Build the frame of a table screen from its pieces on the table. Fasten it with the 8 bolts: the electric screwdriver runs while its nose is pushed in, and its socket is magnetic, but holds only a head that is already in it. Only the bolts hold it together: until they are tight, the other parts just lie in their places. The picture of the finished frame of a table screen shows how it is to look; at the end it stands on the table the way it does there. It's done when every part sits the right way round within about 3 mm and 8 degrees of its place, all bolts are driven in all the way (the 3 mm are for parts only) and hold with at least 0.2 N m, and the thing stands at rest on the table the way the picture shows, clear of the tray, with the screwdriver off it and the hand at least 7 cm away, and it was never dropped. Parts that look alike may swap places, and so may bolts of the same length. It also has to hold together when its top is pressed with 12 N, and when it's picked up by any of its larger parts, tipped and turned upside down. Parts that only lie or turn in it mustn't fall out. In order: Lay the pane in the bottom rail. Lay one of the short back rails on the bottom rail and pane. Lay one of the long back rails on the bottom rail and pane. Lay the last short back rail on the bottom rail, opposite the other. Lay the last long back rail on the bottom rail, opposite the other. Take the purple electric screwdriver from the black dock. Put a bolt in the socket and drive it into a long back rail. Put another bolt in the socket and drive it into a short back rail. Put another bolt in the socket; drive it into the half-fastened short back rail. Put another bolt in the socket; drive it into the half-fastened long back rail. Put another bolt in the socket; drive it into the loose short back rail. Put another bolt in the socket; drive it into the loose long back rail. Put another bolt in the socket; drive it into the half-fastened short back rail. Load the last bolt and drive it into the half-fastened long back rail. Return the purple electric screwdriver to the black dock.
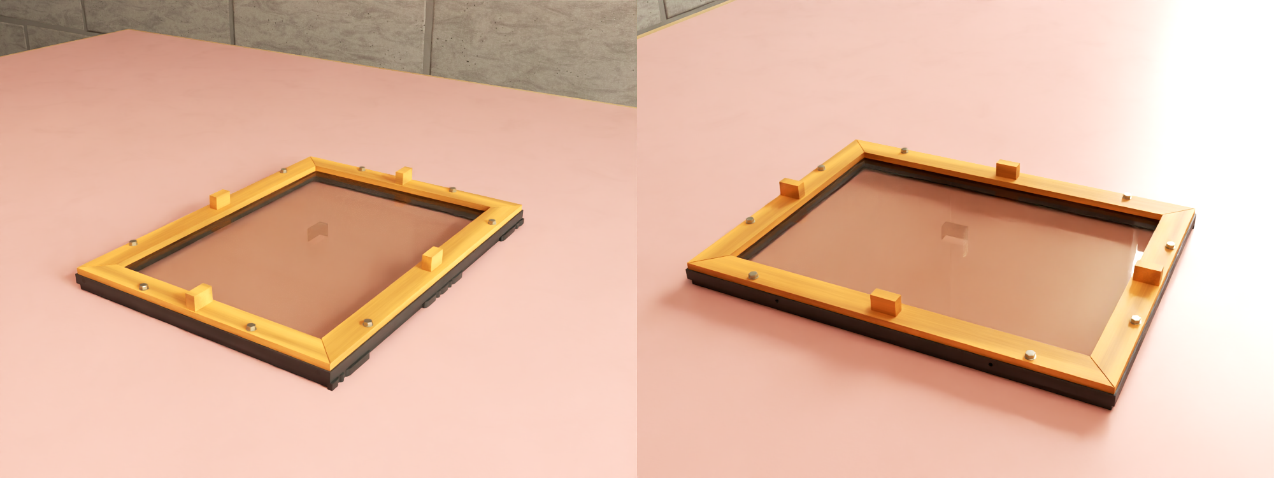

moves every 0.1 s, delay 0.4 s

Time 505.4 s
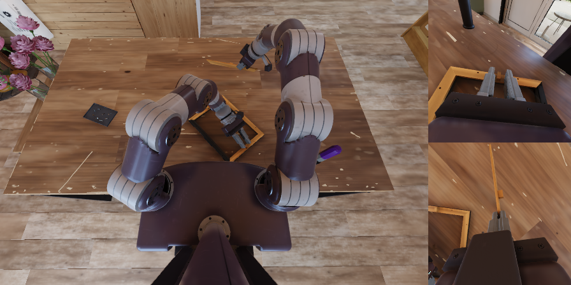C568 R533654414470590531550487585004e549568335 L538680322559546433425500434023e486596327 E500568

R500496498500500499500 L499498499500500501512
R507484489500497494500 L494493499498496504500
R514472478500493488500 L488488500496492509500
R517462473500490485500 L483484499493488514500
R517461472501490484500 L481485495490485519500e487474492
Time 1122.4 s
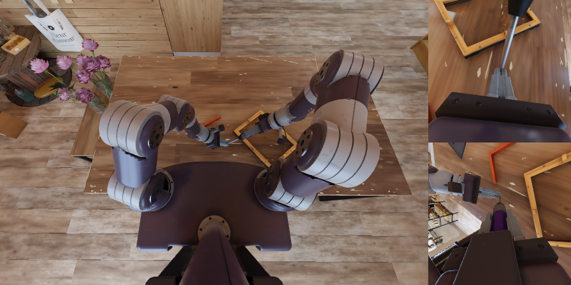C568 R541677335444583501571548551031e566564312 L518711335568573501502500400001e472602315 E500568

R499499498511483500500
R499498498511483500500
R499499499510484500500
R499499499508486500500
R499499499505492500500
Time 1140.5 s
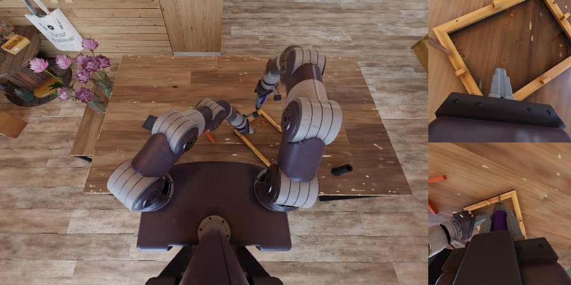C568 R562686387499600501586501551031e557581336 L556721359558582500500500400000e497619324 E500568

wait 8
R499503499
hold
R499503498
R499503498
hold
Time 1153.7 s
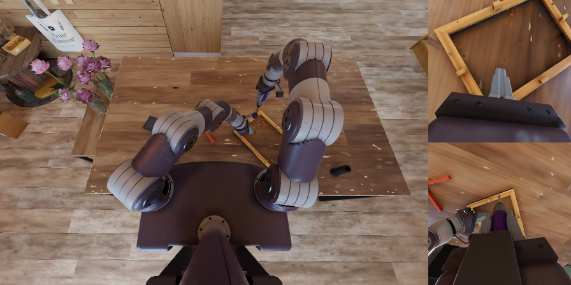C568 R562680386499600501586501551031e556576334 L555722358558582501500501400000e496620323 E500568

L460490502516524504500
L457492503518526505500
L456493503518527505500
L456493503517527505500
L456493503517527505500
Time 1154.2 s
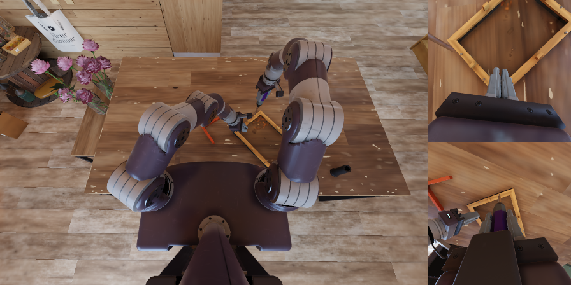C568 R562680386499600501586501551031e556575334 L543714359555583502475519405006e491610324 E500568

L455494504517528506500
L454495503516528507500
L453494502516528507500
L453495502515528507500
L454496502514529507500
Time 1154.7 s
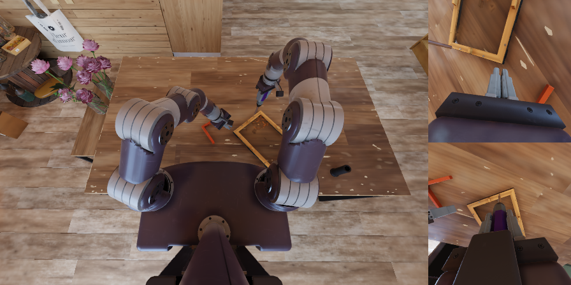C568 R562680386499600501586501551031e557575334 L520710361550587504433542439006e478603322 E500568

L454497503514529508500
L452498502514529508500
L451499502512529508500
L451499503511530509500
L452500503511530509500
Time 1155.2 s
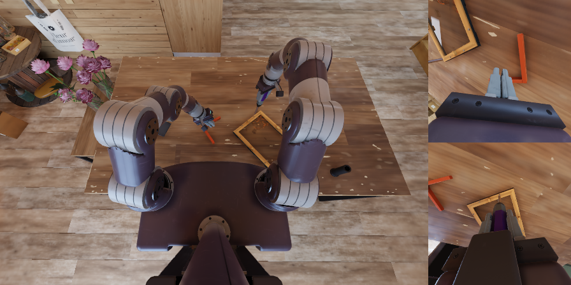C568 R562680387499600501586501551031e557575334 L496708363542591506410542493006e466598320 E500568

L452502502510530509500
L452504503509530509500
L451504503508530509500
L452503504508531509500
L453503503507531508500
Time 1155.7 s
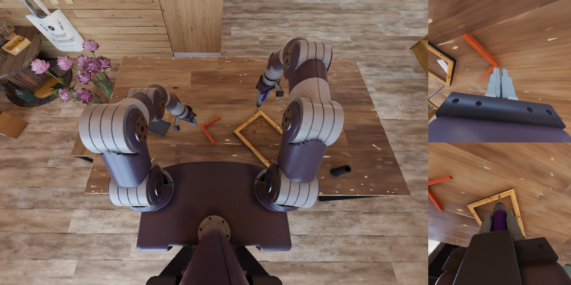C568 R562680386499600501586501551031e557575334 L471708365533594507417525550006e454597319 E500568

L454504502505531508500
L453505501505532508500
L453506501504532508500e483515501
Re500501501 L453507502503532508500
L454508501502532507500
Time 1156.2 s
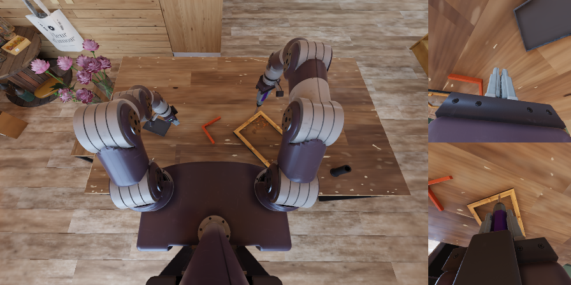C568 R562680386499600501586501551031e557575334 L446710367523597505455506589006e444600319 E500568

L454507502501531507500e481511510
L459510501500528506500
L466510502500525505500
L475512501501518504500e489512508
R501498498 L484513500501512503500
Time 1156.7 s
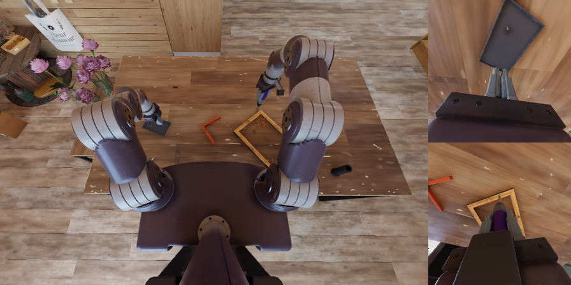C568 R562678387499600501586501551031e557574334 L422712368513599500513498599006e434606320 E500568

L491511499500506502500
L497507499
L500503500
L500500500
hold
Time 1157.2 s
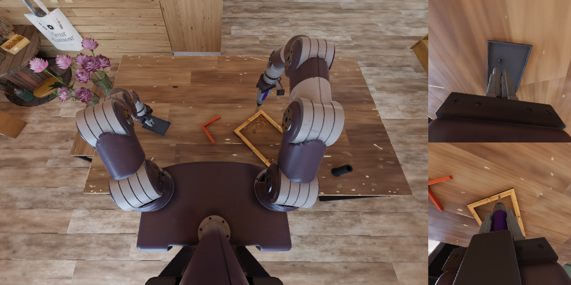C568 R563677386499600501586501551031e557573334 L408718369506600497546500589006e427612324 E500568

hold
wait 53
L501501499
L501503499
L501507498501500501500
L501509497
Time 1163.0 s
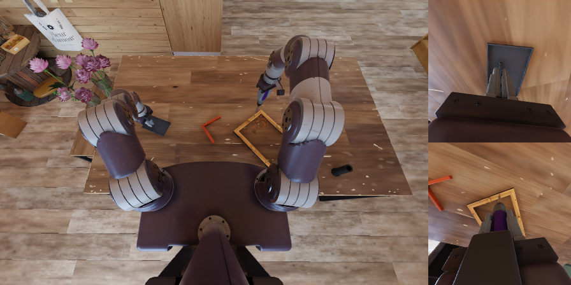C568 R563677386499600501586501551031e557573334 L408720369505600497546500589006e426614325 E500568

L501509497
L500508499500499500500
L500506500
hold
L500500499
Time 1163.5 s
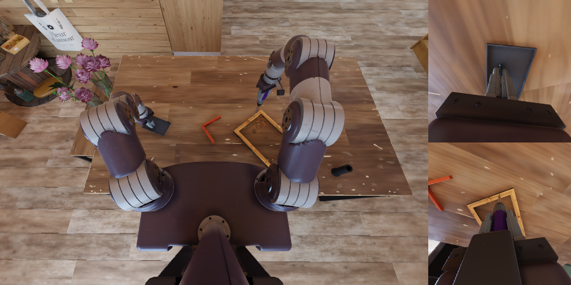C568 R563677386499600501586501551031e557573334 L408723368504600498546500589006e427616325 E500568

L501499498501500500494
L501499499
hold
hold
L500499499
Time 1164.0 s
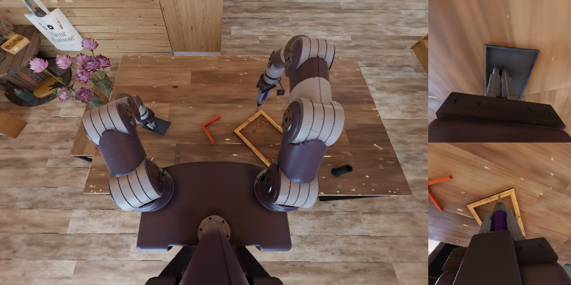C568 R563677386499600501586501551031e557573334 L408726368505600498545500589006e426619325 E500568

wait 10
R500498498
R499497496500501501500 L500496499
R497497492499502502500 L501492499
R496496487499504504500 L503487498500498500500
R494495481499505505500 L506485496499495499500
R493494477498506507500 L512482495499489496500
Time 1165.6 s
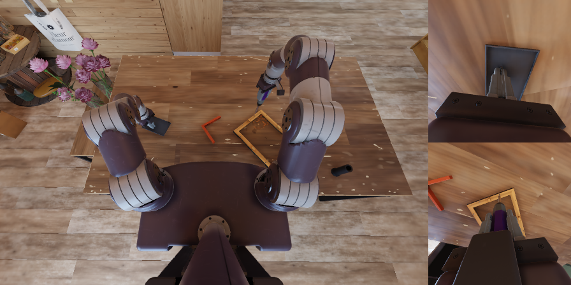C568 R563677386499600501586501551031e557573334 L408726368505600498545499589001e426619325 E500568

R493494473497507508500 L519482493498483494500
R493494472497508509500 L525484492497476493500
R492494472497508509500 L529487491496472491500
R492493472497508509500 L531489490495471490500
R492493472497508509500 L531489489495470490500
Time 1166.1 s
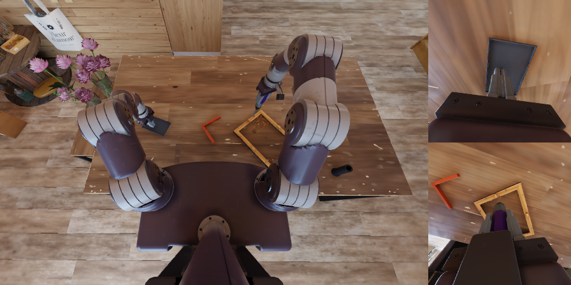C568 R560676379491600499589508544031e558569331 L411720368507600498538499593001e427612324 E500568

R492493472497508509500 L531490489494470491500
R492494473497507509500 L532491489493470491500
R492495473497507509500 L533492489492470490500
R492495472497508509500 L533492490491471490500
R492494472498508509500 L533492490490471491500
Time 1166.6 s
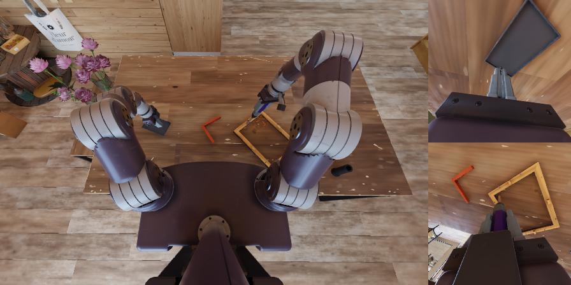C568 R555674365475597497592525530031e561563324 L426713363522597499489504599001e430603323 E500568

R492493472498508509500 L533492490490471491500e509495495
R493493473497507509500 L533493490489471491500
R493494474497507508500 L532493490488471491500
R493495478497506507500 L532494489487472491500
R494495482498505506500 L532494489487473491500
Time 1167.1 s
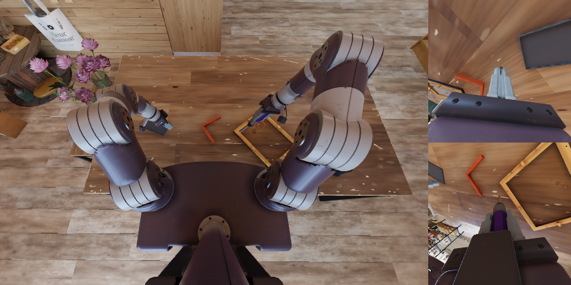C568 R551671350459591498590541515031e565559317 L443709359537593501441523577001e434598321 E500568

R496496486498504505500 L532495489486473491500
R499497491499502503500 L531496489485473491500
R499498495 L532498488484473492500
L533499488483474492500
L533499488483474492500
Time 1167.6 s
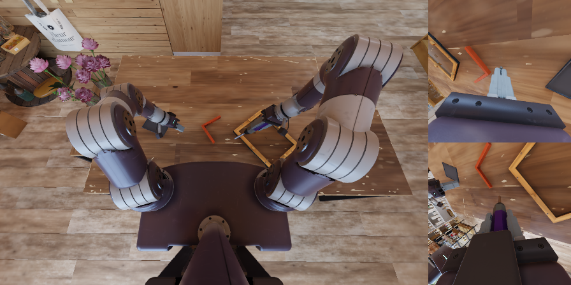C568 R547669339447585500585553502031e568557312 L460706354550587504417546531001e439595319 E500568

L533499489482474492500
L534499489481475493500
L534500489481476493500
L534501489480476494500
L535501488479477494500
